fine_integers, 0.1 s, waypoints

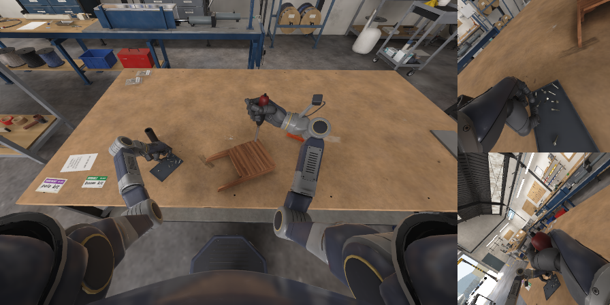R 500 -47 374, -23 97 4, 97 23 6, 0, tips 35 65 102, 20 38 68, 6 37 68, -9 32 65, -21 31 62. L 545 329 16, -5 -9 -99, -86 51 0, 0, tips 18 -35 106, 19 -58 108, 6 -43 74, -10 -40 66, -22 -39 60. Base. Head 0 55. Camera 107 1 699, 57 0 -82, 0 -100 0
50015,-4687,37364,-9763,-13170,-10934,0,3510,6543,10177,2022,3786,6837,551,3684,6844,-920,3180,6463,-2119,3050,6228,54455,32878,1624,15071,-26515,750,43,1759,-3534,10607,1850,-5839,10752,582,-4314,7394,-962,-4013,6592,-2152,-3906,5979,0,0,0,-14,9582

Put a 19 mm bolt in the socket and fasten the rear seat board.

49942,-4749,37388,-9826,-13183,-11053,0,3410,7371,9634,2121,4574,5524,502,4282,5543,-1009,4063,5233,-2129,3941,4742,53452,31080,24,15130,-26540,908,134,1732,-3544,10561,1838,-5856,10760,666,-4325,7363,-966,-4024,6559,-2120,-3921,5949,22,-11,-6,-72,9609
